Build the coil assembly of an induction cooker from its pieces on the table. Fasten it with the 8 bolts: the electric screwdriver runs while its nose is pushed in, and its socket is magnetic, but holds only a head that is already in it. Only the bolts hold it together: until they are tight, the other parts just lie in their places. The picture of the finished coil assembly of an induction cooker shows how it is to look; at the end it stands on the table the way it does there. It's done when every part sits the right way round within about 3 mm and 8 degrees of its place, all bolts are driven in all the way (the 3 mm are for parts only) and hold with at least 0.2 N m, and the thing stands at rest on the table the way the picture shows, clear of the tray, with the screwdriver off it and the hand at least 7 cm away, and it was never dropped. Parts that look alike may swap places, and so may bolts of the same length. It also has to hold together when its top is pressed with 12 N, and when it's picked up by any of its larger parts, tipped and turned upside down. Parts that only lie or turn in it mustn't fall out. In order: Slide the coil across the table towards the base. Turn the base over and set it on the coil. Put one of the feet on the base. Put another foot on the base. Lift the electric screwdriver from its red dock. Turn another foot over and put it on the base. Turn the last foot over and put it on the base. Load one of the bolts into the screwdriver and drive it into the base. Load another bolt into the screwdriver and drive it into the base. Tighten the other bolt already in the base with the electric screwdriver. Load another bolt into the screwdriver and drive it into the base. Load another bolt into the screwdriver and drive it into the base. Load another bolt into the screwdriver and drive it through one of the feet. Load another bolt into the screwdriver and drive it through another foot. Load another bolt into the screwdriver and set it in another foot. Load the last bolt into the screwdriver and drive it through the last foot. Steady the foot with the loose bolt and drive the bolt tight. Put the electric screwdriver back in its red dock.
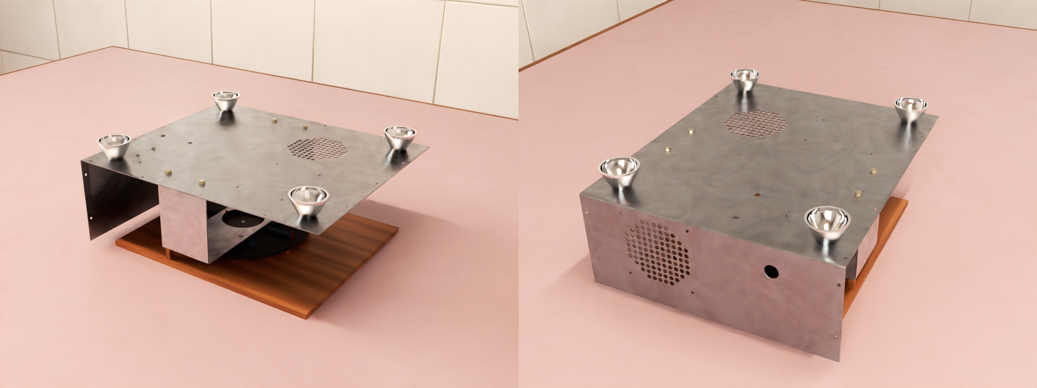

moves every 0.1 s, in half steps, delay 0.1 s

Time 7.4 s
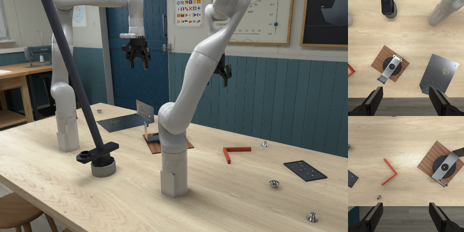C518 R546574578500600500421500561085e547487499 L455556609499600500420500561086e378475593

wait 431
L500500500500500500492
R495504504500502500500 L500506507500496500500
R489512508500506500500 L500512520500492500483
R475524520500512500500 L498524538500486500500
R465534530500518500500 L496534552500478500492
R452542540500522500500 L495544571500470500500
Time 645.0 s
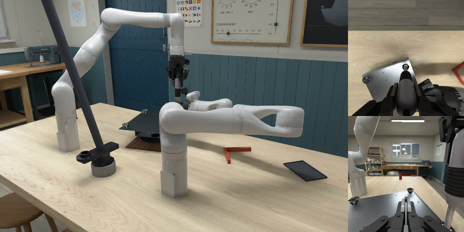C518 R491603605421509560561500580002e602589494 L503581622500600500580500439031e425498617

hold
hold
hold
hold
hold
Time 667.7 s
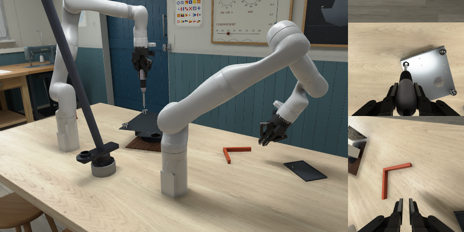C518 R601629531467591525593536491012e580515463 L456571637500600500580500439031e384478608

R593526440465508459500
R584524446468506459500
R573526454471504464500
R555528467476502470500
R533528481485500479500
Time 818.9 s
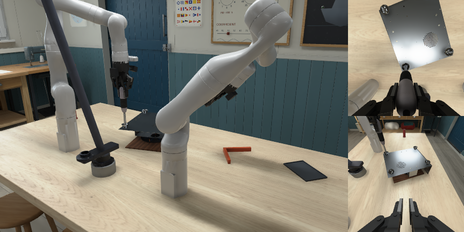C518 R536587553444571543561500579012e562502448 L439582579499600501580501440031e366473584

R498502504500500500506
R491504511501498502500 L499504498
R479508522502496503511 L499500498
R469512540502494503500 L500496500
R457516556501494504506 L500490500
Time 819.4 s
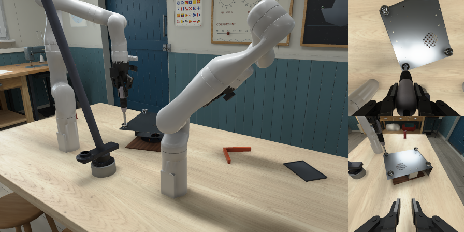C518 R531589560441569542558500582028e566504453 L439581579500600501580501439031e365473583

R445520567502492506500 L501480502
R440524573503490508506 L502468503
R440524578505490506500 L505468514
R442524580505492506506 L506472525
R440522578505492506500 L511478542
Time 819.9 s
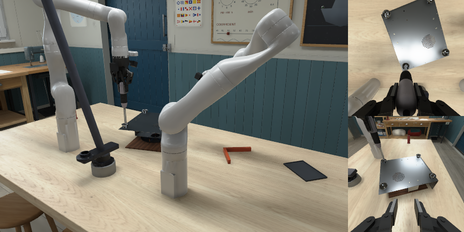C518 R517594578433564538551502586039e579511476 L439574582500600501580501439031e364473582

R439522576505492506506 L517486557
R438520577506492508500 L526494570
R439520579506492508504 L528498576
R440518581505490506500 L525502576
R439520579503492508500 L518504569
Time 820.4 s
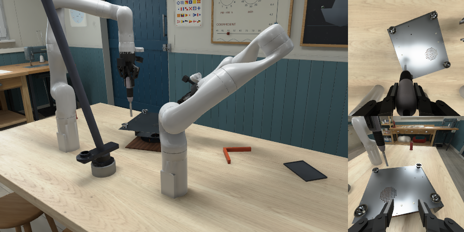C518 R498601601425557533542502591049e585523504 L446573602499600500580501439031e371474588

R440524578504492509500 L514506554
R439524576506492508500 L511504536
R442522577506492508500 L506504518
R442522577506492508500 L500504507
R445524577505492506500 L500502503
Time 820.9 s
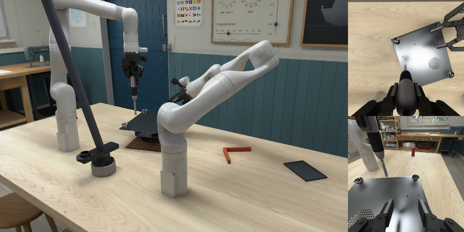C518 R484606620419550530535501594049e583539530 L448575609500600501580501440031e374474591

R442524570505492506500
R444524558505494506500
R451522545
R459516532502500503500
R470510520501500502500
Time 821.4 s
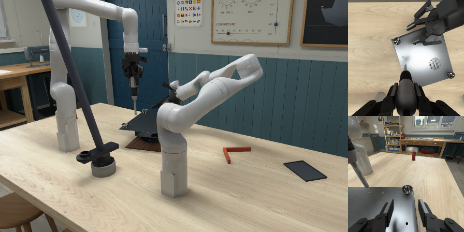C518 R469613635415545526530500595049e575550548 L448575609500600501580501439031e374474591

R483510510
R491502504
hold
R497500500
hold
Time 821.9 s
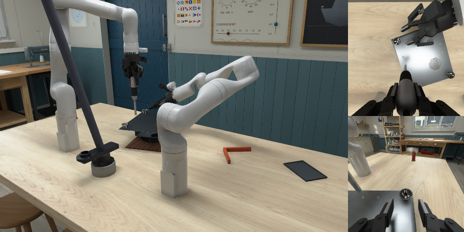C518 R467613636415545527530500595049e574552550 L448575609500600501580501439031e374474591

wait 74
R497500500
R491504501
R481508504500500500503
R470514507
R465516510500500500497
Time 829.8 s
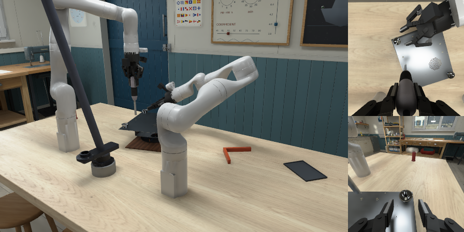C518 R464614636415545526530500595049e572553553 L448575609500600501580501439031e374474591

R469516508
R476512508
R485508506
R490504503
R497502502
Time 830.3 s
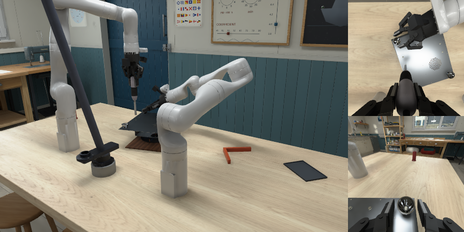C518 R458618638415545526530500596046e569555557 L448575609500600501580501439031e374474591

R500500500
R500500500500500500460
R500500500500500500460
R500500500500500500460
R500500500500500500460
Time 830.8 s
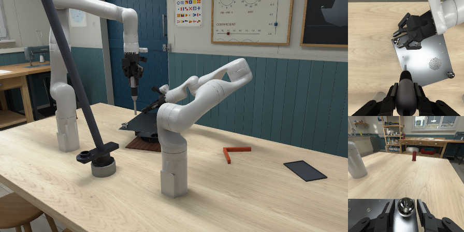C518 R458618638415545527530500595034e569555557 L448575609500600501580501439031e374474591

R500500500500500500490
R500500500500500500490
R500500500500500500490
hold
hold
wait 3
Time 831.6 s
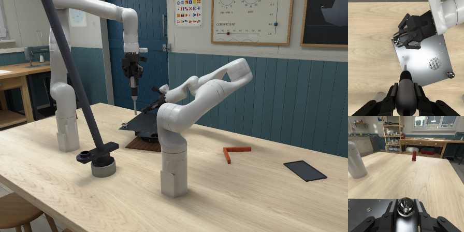C518 R458618638415545527530500595034e569555557 L448575609500600501580501439031e374474591

hold
hold
hold
hold
hold
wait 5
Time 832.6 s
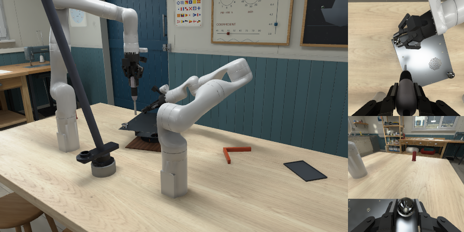C518 R458618638415545527530500595034e569555557 L448575609500600501580501439031e374474591

hold
hold
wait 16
R500498500
hold
R500496500
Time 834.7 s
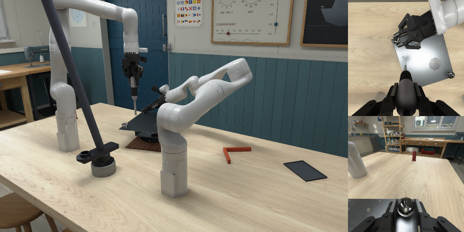C518 R458618638415545527530500595034e569555557 L448575609500600501580501439031e374474591

hold
R500494500
hold
hold
hold
hold
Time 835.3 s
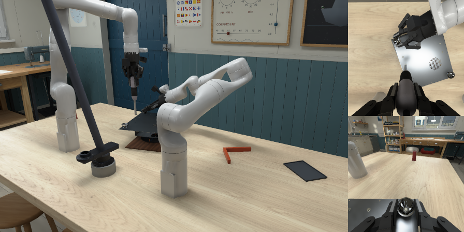C518 R458618638415546526530500595034e569554557 L448575609500600501580501439031e374474591

R500494500
hold
hold
hold
hold
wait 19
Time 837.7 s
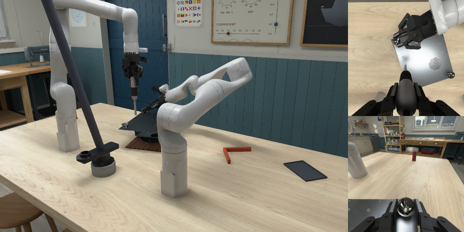C518 R458617638415546527530500595034e569554557 L448575609500600501580501439031e374474591

hold
hold
hold
hold
hold
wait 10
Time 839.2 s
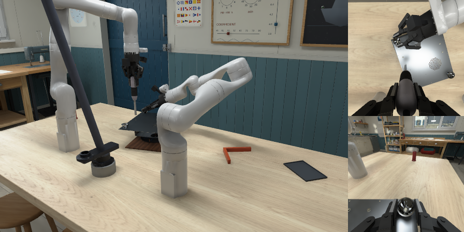C518 R457617638415546527530500595034e569554557 L448575609500600501580501439031e374474591

hold
hold
hold
hold
hold
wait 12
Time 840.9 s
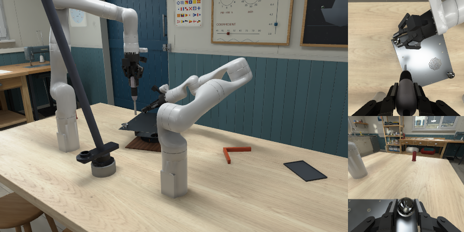C518 R458617638415546527530500595034e569554557 L448575609500600501580501439031e374474591

hold
hold
hold
hold
hold
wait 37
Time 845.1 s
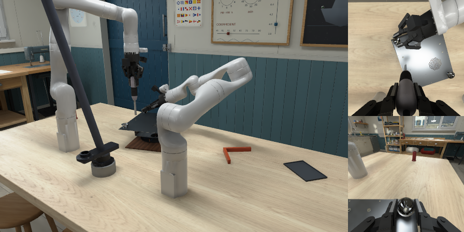C518 R458617638415546527530500595034e569554557 L448575609500600501580501439031e374474591

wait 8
L498496501
R500498500 L495492504
R500500500 L491486511
L482480520
R500502500 L478476528
R501504502 L478474538
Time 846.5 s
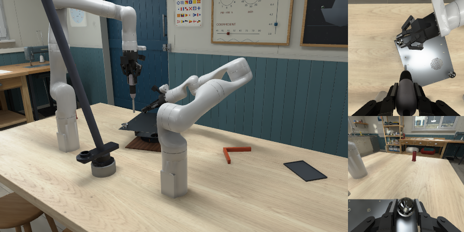C518 R457617638415545527530500595034e569554557 L444571613500600501580501439031e371474589

L484476549
R501506502 L490480557
L495484558
L496488562
L502492560
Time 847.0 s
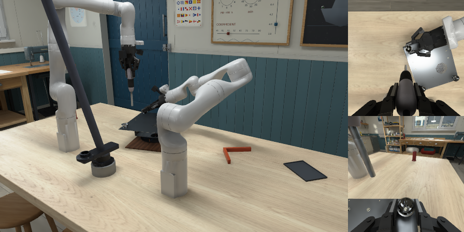C518 R457618638415545526530500595034e569555557 L442566627500600501580500439031e373474592

L509496553
L518500541
L528504529
L536508519
L540510511
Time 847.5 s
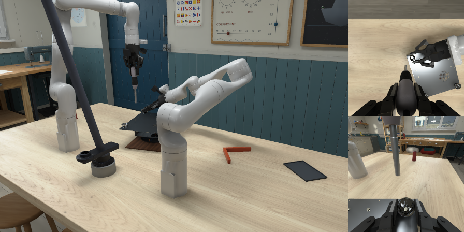C518 R457618638415545526530500596034e569555557 L448567638500600501580501440031e379476600

L539510506e524510530
L534512500
L527510500
L520508498
L515506497
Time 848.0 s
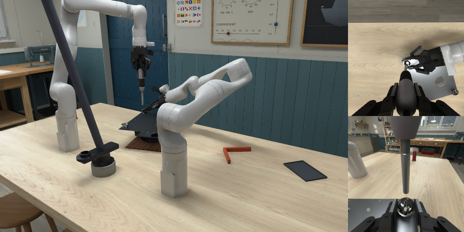C518 R457618638415545526530500596034e569555557 L455570638499600501580501439031e385478605

L510502497
L506500498
hold
L500500500
hold
hold
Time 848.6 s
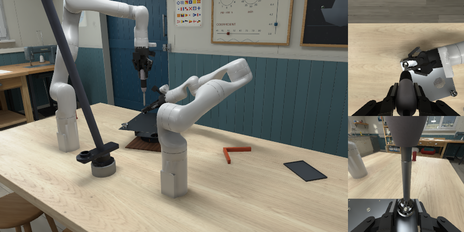C518 R458618638415545526530500596034e569555557 L457571638500600501580501440031e386478606

hold
hold
hold
hold
hold
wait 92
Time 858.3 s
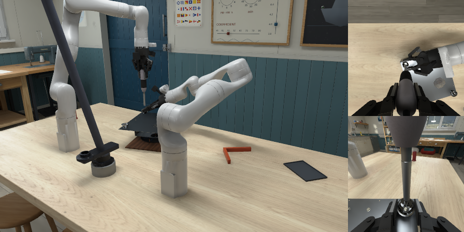C518 R458618638415545527530500595034e569555557 L457571638500600501580501440031e386478606

hold
hold
hold
hold
hold
hold
hold
hold
hold
hold
hold
hold
hold
hold
hold
hold
hold
hold
hold
hold
hold
R500502500
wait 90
L500502500
L500508500
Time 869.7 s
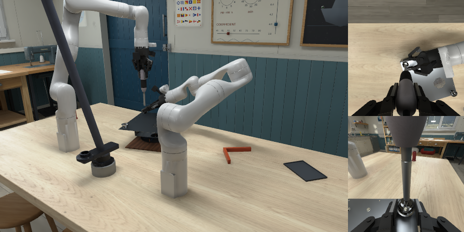C518 R458618638415545527530500595034e569555557 L457571638500600501580501439031e386478606

L502514499
L502516499
L500516500
L500516500
R500500500 L499516498
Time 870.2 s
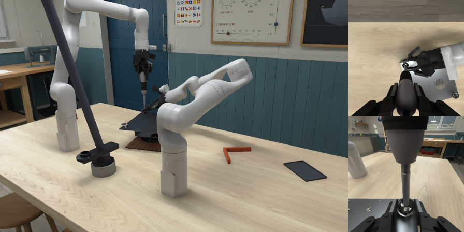C518 R458618638415545527530500595034e569555557 L457575638500600501580501439031e387478607

L499514498
L500510500
L500506500
L498504501
hold
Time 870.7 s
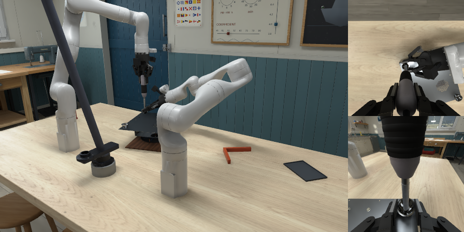C518 R458618638415545527530500595034e569555557 L457579637500600501580501439031e387478607

L498500501
L499500498
L499500496
L502498496
L504500499
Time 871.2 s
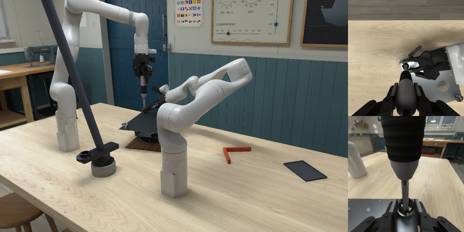C518 R458618638415545527530500595034e569555557 L457579637500600501580501440031e387478607

L502500503
hold
L498498504
L496500501
L496500498
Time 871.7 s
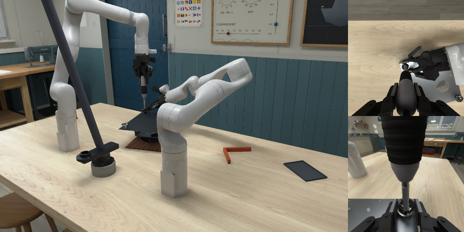C518 R458618638415545527530500595034e569555557 L457579638500600501580501439031e387478607

L501500494
L505500496
L504500499
L502500503
L498500504
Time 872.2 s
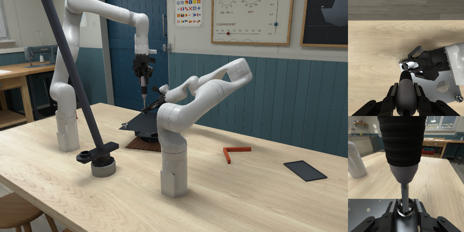C518 R457618638415545527530500595034e569555557 L457580637500600501580501439031e388479607

L497502502
L496502498
L498504497
hold
R501498502 L500504500500500500490
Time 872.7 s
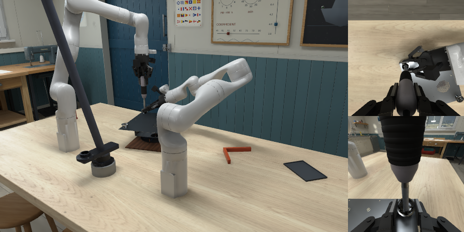C518 R457618639415545527530500595034e569555557 L456580637499600501580502440031e388478607

R502496499 L502508499499500498490
R502494499 L503508500499500498490
R502492499 L503508500
L503510500
R502490499
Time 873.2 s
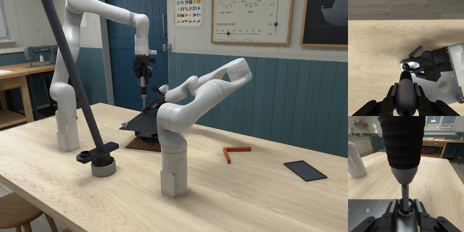C518 R457618639415546527530500595034e568555557 L457581637499600501580502440031e388479607

R502488499
R502486499
R502484499
hold
hold
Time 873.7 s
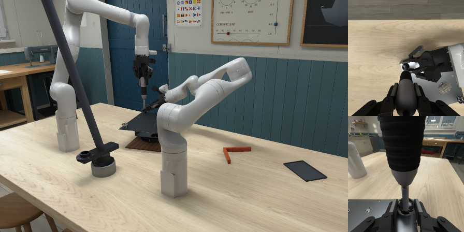C518 R458618639415546527530500595034e568554557 L457581638499600501580502440031e388479607

hold
hold
hold
hold
hold
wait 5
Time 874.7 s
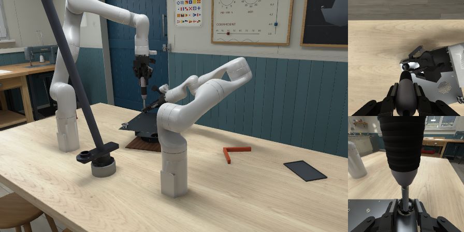C518 R458618639415546527530500595034e568554557 L457581637499600501580502440031e388479607

hold
hold
hold
hold
hold
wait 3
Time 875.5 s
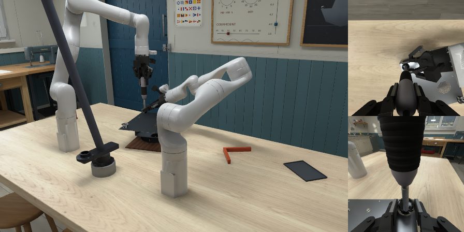C518 R458618639415546527530500595034e568554557 L457581637499600501580501440031e388479607

hold
hold
hold
hold
hold
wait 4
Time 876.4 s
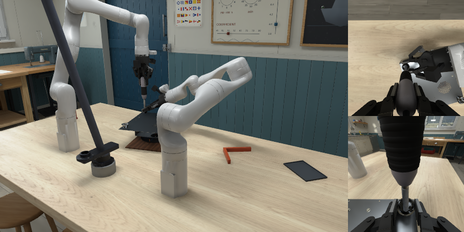C518 R458618639415546527530500595034e568554557 L457581637499600501580501440031e388479607

hold
hold
hold
hold
hold
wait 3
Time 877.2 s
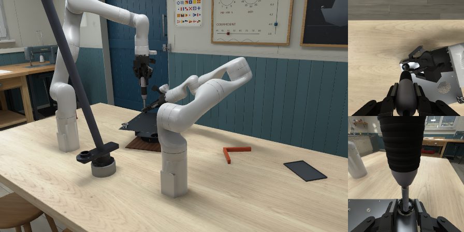C518 R458618639415546527530500595034e568554557 L457581637499600501580501440031e388479607

hold
hold
hold
hold
hold
hold
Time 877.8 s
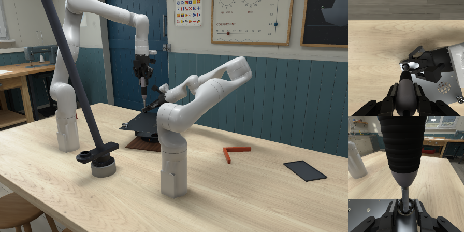C518 R458617638415546527530500595034e568553557 L457581637500600501580501440031e388479607

hold
hold
hold
hold
hold
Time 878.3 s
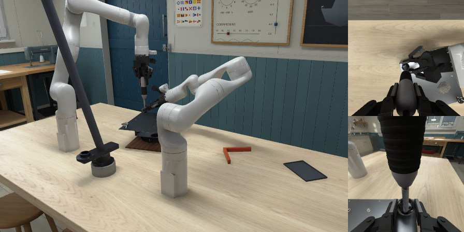C518 R458617638415546526530500595034e568553557 L457581637500600501580501440031e388479607

hold
hold
hold
hold
hold
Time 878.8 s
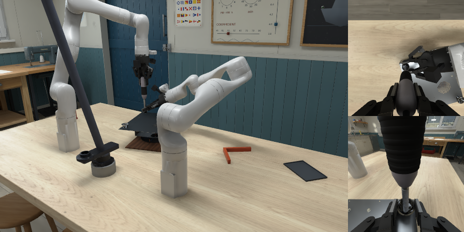C518 R458617638415546526530500595034e568553557 L457581637500600501580501440031e388479607

hold
hold
hold
hold
hold
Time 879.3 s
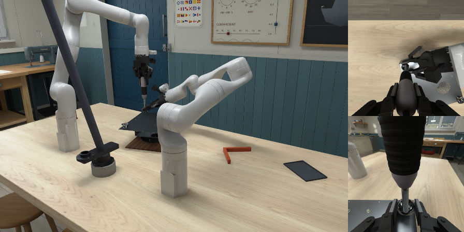C518 R458617639415546527530500595034e568554557 L457581637500600501580501440031e388478607

hold
hold
hold
hold
hold
hold
